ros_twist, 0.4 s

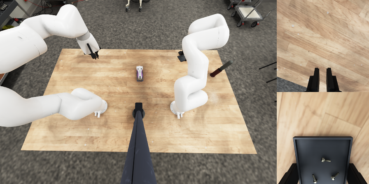R 597 -473 18, 0 0 -100, 93 36 0, 78. L 378 317 261, 0 0 -100, -46 89 0, 12. Camera -104 1 782, 36 0 -93, 1 -100 0

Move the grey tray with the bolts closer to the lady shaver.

right_twist: {linear: {x: -0.001, y: -0.002, z: 0.016}, angular: {x: 0.00, y: 0.00, z: 0.00}}
right_gripper: {position: 0.060}
left_twist: {linear: {x: 0.000, y: 0.000, z: 0.000}, angular: {x: 0.00, y: 0.00, z: 0.00}}
left_gripper: {position: 0.012}
